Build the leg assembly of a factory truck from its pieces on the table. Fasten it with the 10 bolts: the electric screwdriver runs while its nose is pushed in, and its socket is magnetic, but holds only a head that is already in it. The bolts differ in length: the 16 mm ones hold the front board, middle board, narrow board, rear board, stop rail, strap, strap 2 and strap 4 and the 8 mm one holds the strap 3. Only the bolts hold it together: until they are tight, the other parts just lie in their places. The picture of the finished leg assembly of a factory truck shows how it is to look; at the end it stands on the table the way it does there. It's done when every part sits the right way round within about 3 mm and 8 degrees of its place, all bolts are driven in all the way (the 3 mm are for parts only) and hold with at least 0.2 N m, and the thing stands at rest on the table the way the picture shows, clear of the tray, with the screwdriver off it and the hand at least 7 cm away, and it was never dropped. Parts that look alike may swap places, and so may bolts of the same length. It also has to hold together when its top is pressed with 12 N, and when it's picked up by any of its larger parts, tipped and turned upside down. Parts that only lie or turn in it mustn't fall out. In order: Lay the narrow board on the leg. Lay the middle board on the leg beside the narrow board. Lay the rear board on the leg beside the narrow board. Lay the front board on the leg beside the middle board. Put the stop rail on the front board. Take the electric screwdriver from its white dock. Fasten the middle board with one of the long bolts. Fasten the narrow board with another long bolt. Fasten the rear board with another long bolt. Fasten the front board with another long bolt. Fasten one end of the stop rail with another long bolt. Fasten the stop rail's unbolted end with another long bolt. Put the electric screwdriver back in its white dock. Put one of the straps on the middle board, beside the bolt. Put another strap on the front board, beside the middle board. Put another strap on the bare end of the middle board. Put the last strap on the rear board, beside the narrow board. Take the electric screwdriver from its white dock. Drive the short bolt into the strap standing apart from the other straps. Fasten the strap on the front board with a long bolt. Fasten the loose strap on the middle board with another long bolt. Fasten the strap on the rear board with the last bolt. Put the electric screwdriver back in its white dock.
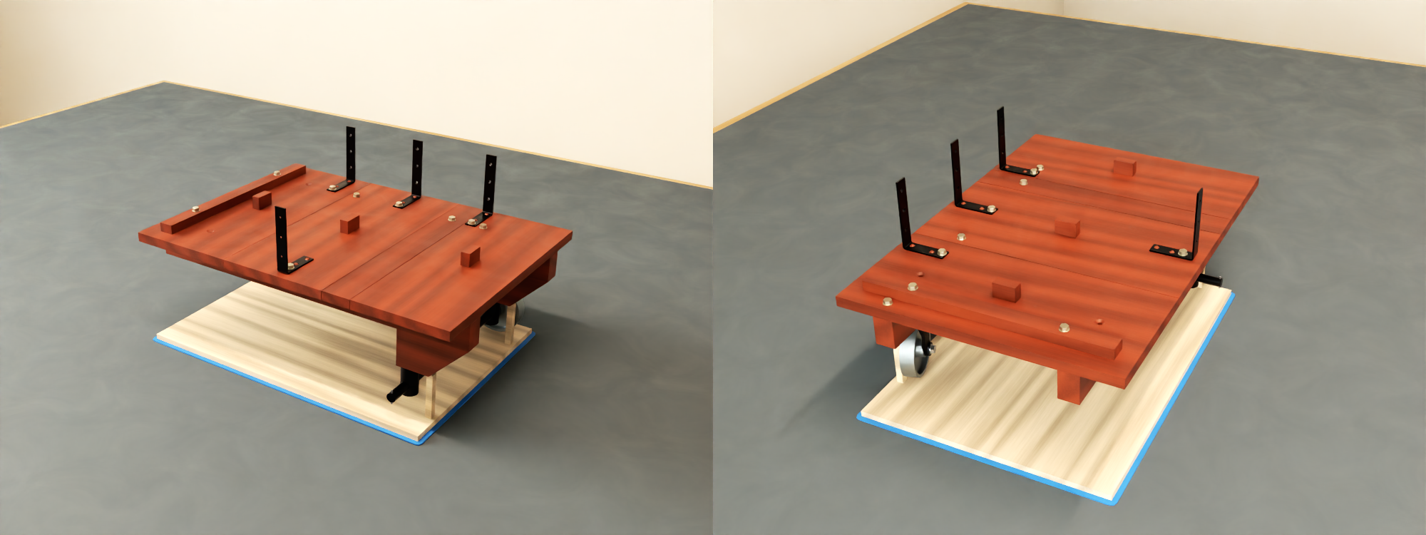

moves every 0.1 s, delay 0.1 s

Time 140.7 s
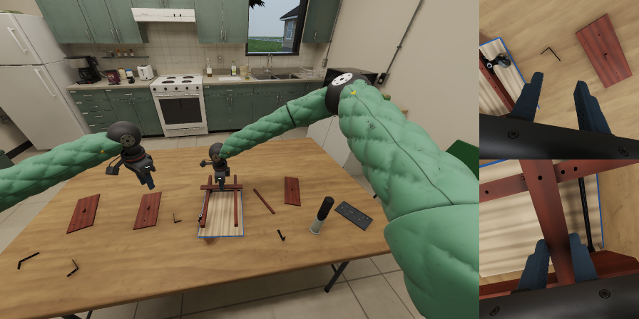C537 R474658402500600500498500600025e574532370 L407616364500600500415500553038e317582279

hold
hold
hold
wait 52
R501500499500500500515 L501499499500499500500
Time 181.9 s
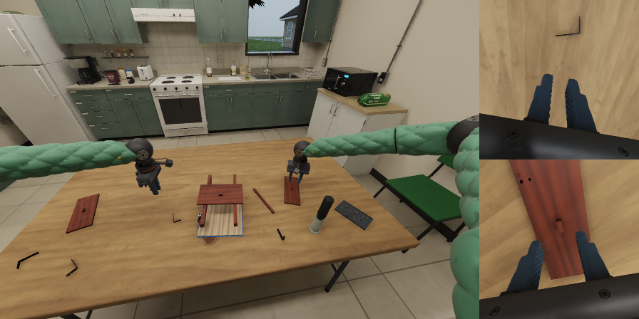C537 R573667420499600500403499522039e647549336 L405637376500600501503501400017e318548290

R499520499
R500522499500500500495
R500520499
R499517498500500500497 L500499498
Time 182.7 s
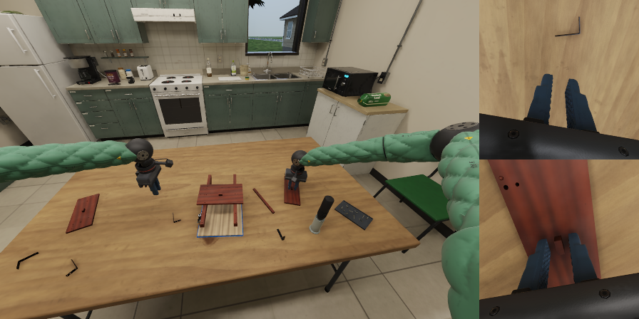C537 R573681420499600500403499523024e644556339 L405637376500600501503501400017e318548289

hold
hold
R499499498500500500476
hold
hold
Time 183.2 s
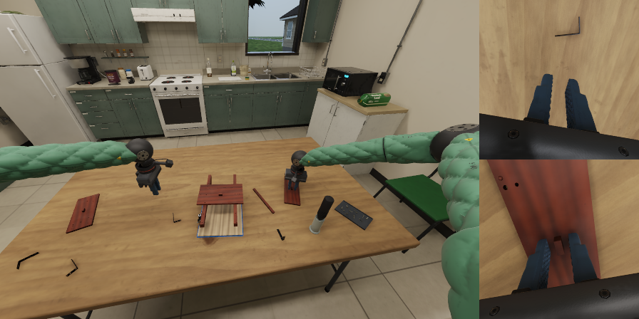C537 R573681420499600500403499523024e644557339 L405637376500600501503501400017e318548289

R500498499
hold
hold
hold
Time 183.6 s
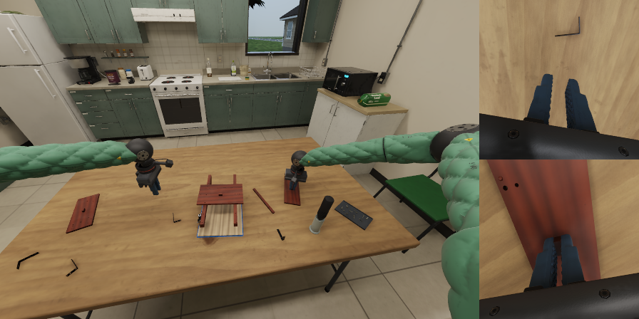C537 R573681420499600500403499523007e644557339 L405637376500600501503501400017e318548290

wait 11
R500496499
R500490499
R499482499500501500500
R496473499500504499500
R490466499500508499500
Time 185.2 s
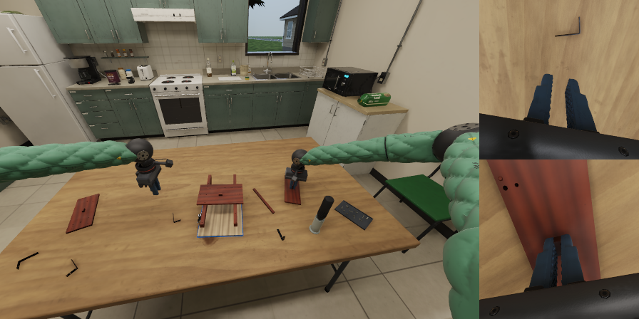C537 R573676420499600500403499524008e645554338 L405637376500600501503500400017e318548289

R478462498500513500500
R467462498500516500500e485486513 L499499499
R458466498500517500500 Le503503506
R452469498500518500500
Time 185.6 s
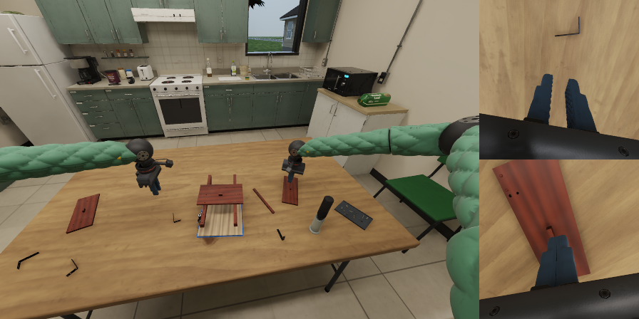C537 R563664420500600500409500542000e642549341 L405639376500600501503501400017e318549290

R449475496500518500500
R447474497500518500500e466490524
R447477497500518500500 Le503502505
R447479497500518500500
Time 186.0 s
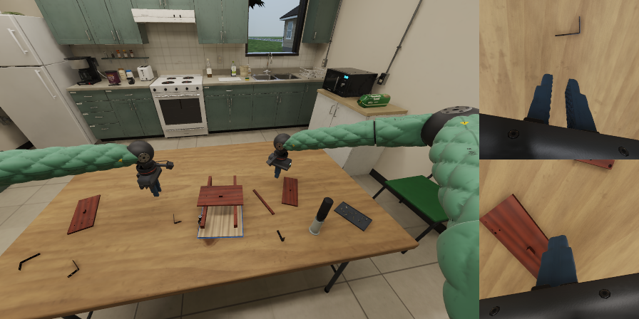C537 R542652419500600500423500564000e631543349 L405638376500600501503501400017e318549289

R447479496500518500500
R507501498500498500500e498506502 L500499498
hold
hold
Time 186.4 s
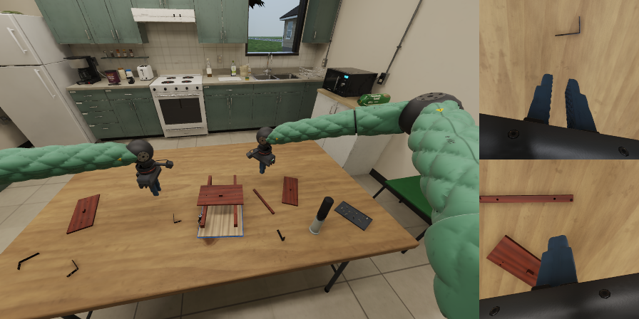C537 R535650419501600500430501571000e630542350 L405639376501600501503501400017e320549289

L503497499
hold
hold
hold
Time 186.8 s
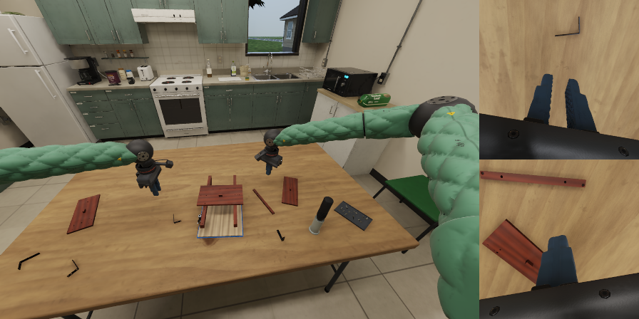C537 R535650419500600500429500570000e629542350 L405638376500600501503501400017e318549289

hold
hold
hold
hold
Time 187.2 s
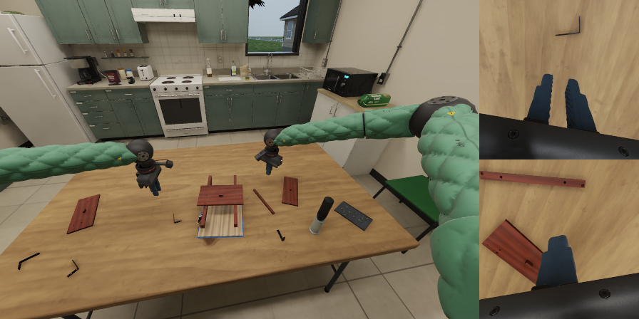C537 R535650419500600500429500570000e629542350 L405638376500600501503501400017e318549289

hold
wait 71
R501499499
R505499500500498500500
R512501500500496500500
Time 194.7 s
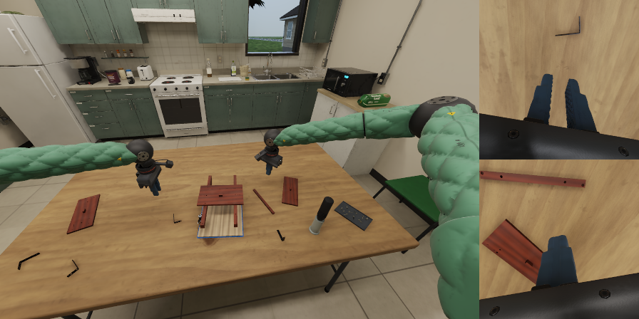C537 R535650419500600500428500570000e629543350 L405638376500600501503501400017e319549289

R523503500500492500500
R532505500500489500514
R542506501500486500509
R548508502500484500520e519508486
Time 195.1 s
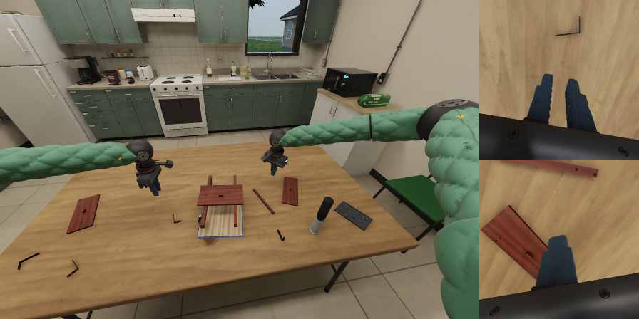C537 R546652419500600500420500560000e637545344 L405638376500600501503501400017e319549289

R549512503500483500500
R548516502500482500529
R539520501500484500500
R529525500500486500514e502513499
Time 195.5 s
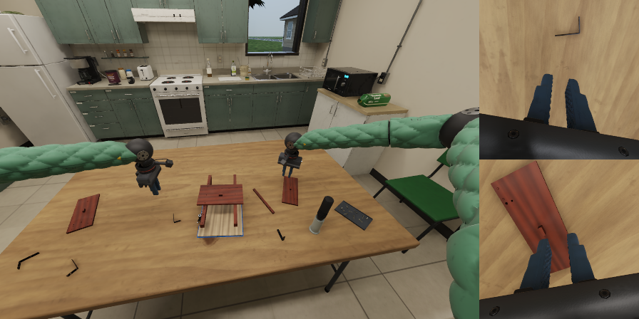C537 R566657421500600500408500538037e646548337 L405637376500600501503501400017e318549289

R516523500500491500500
R506517500500496500500
R501509499
hold
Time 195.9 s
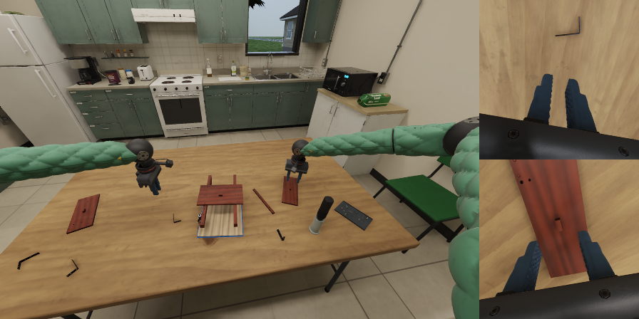C537 R571667421499600499404499528045e646551337 L405638376500600500503500400017e318549289

R500499499501500499500
hold
hold
hold
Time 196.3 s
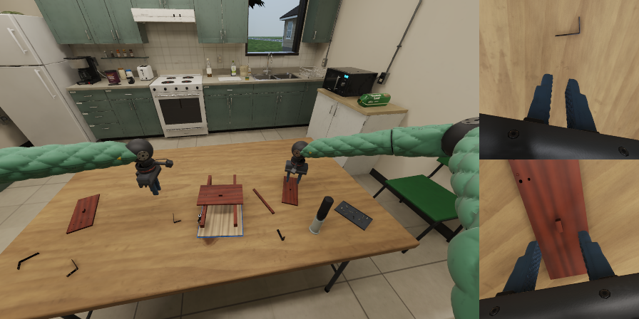C537 R571667421500600500404500528045e646551337 L405637376500600501503501400017e318549289

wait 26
R500501498500500500494
R499506498
R499513498500500500487
R499520498
